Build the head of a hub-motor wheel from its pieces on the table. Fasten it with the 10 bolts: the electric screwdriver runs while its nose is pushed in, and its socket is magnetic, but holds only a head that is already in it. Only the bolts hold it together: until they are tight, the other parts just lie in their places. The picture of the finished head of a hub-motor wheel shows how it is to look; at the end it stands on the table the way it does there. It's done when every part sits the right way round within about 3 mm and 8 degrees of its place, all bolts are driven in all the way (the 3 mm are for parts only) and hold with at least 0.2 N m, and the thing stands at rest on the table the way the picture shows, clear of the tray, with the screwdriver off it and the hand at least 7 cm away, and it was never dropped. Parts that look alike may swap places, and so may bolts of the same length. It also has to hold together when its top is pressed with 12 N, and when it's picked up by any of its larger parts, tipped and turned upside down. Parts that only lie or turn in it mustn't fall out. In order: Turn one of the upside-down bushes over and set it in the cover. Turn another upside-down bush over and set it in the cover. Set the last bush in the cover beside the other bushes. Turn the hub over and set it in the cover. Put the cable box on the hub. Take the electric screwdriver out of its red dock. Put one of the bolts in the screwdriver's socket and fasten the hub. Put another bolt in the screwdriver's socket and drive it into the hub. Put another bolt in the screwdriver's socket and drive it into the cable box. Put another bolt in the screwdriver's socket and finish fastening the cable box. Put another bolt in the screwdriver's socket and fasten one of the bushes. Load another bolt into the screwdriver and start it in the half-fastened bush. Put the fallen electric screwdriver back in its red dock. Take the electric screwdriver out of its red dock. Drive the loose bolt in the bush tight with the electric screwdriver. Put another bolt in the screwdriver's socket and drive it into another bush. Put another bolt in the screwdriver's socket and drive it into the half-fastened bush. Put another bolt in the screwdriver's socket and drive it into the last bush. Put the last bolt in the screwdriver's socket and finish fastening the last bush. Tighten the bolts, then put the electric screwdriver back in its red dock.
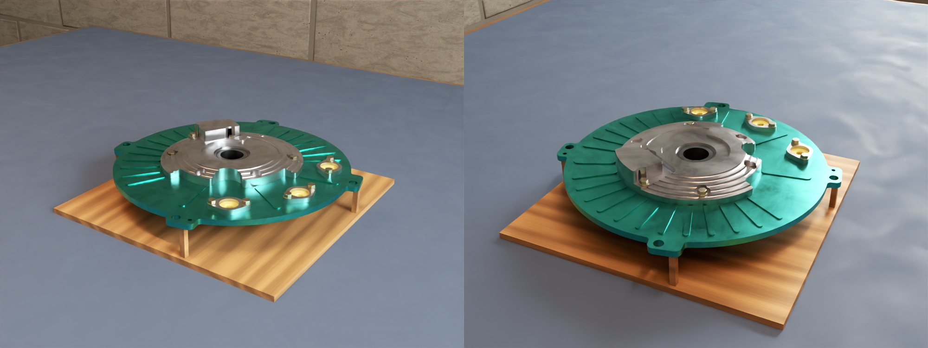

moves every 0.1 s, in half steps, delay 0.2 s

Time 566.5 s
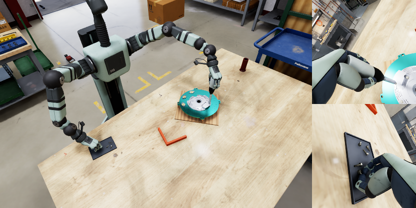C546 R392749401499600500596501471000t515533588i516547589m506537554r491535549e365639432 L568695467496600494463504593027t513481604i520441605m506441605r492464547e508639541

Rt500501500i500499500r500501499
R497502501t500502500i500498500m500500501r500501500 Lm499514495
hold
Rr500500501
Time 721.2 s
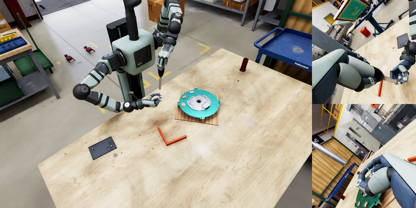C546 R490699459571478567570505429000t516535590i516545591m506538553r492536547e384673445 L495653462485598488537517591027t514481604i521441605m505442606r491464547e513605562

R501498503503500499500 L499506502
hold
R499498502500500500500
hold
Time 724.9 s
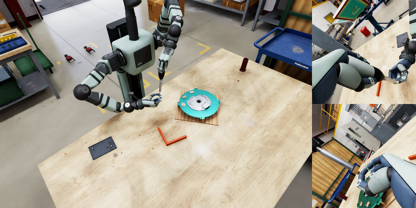C546 R490699459570475567570507429000t515535590i516545591m506538553r492536547e385673444 L495657462484598489537517591027t514481604i521441605m505442606r491464547e514606560

L506508500503500505500
R499498504 L499504502501500504500
L499502502
L499502502
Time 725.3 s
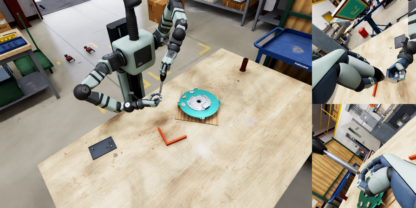C546 R490699459570475567570507429000t515535590i516545591m506538553r492536547e385673445 L498660461478597492537516591027t514481604i521441605m505442606r491464547e518608558

L499500502
hold
L497498503
L497496503
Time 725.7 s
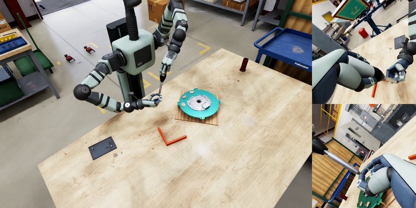C546 R490699459570475567570507429000t515535590i516545591m506538553r492536547e385673444 L497661460477597492537516591027t514481604i521441605m505442606r491464547e519609557

L497496501
L496496501501504498500
L494496498502510494500
L495496496502512494500
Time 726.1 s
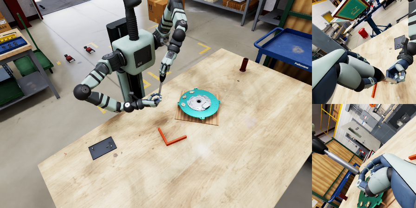C546 R490699459570475567570507429000t515535590i516545591m506538553r492536547e385673444 L497661460477597492537516591027t513481604i521441605m505442606r491464547e518609557

L495498496502514494500
L495496496502514494500
L493496496504514495500
L493494496504514495500
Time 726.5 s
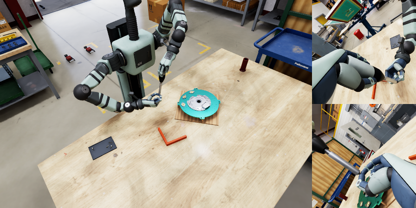C546 R490699459570475567570507429000t515535590i516545591m506538553r492536547e385673444 L496661459480598496546513588027t513481604i521441605m505442606r491464547e518610554

L493496496502514494500
L494496498501510496500
hold
hold
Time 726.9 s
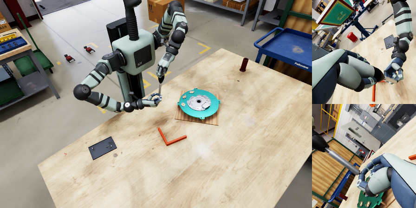C546 R490699459570475567570507429000t515535590i516545591m506538553r492536547e385673444 L494660457484599501555508583027t513481604i521441605m505442606r491464547e518612549

hold
hold
hold
hold
L499496504
L499494504
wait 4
Lm499515493
Rt500504498i502493495
Rt500501500i500499500
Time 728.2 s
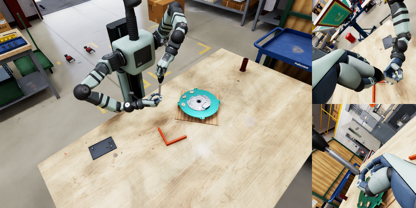C546 R490699459570475567570507429000t515535590i516545591m506538553r492536547e385673444 L494660457485599501557507582027t513481604i521441605m505442606r491464547e517613548

Rt500499500i499500500
Rt500498500i498503501
Rt500494500i499506501m500499504r500499504 Lm500514494
Rt500494500i499506501
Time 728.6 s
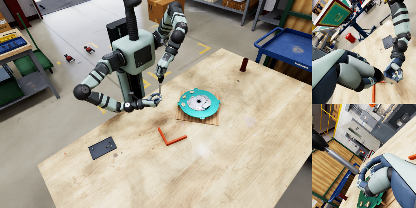C546 R490699459570475567570507429000t515535591i516544591m506538553r492536547e385673444 L494660457485599502557507582027t513481604i520441605m504442605r491464547e517613548

Rt500493500i499509501m500499506r500499504
Ri499505500m500500505r500499504
Rt499497500r500499504
Rm500500503
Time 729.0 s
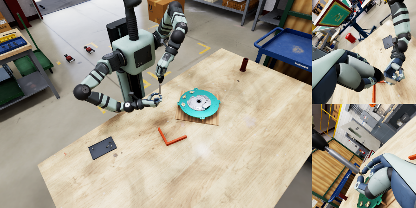C546 R490699459570475567570507429004t515527591i515553592m506536558r492534552e385673444 L494660457485599501557508582027t513481604i520441605m504442605r491464547e517613548

hold
hold
hold
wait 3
Lt502471490
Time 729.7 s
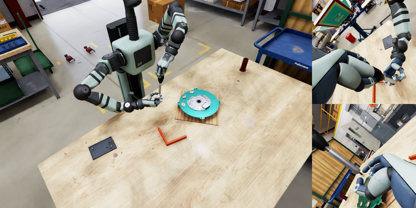C546 R490699459570475567570507429007t514525591i515554592m506536562r492534555e385673444 L494660457485599501557508582027t513481604i520441605m504442605r491464547e518613548

L499496504501500498500
hold
hold
hold
hold
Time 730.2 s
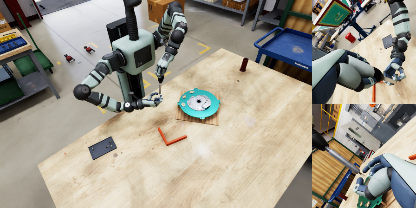C546 R490699459570475567570507429007t514525591i515554592m506536562r492534555e385673444 L494660457486599502557507582027t513481604i520441605m504442605r491464547e517613548

hold
hold
Lm501514494
hold
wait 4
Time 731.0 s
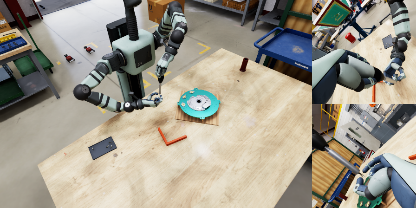C546 R490699459570475567570507429007t514525591i515554592m506536562r492534555e385673444 L494660457486599502557507582027t513481604i521442605m505442605r491464547e517613548

hold
hold
hold
hold
hold
hold
hold
hold
Lt503470489
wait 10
Lt504470489
hold
hold
hold
hold
